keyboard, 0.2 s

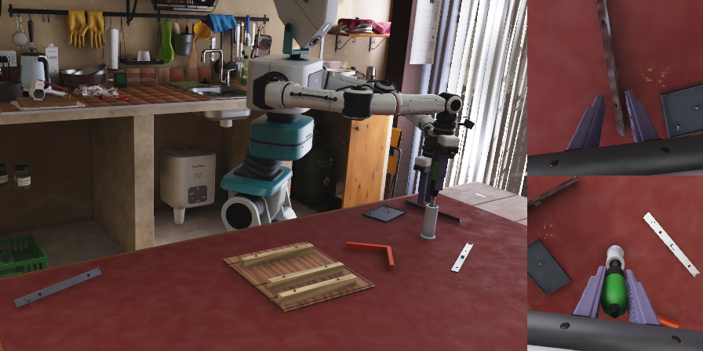R 572 523 1705, 0 100 0, 13 0 -99, 30. L 624 662 1959, 0 100 0, -76 0 -65, 34. Base. Camera 702, 2 29 96, 100 -5 0

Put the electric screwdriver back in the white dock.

R> f23 s1 x30
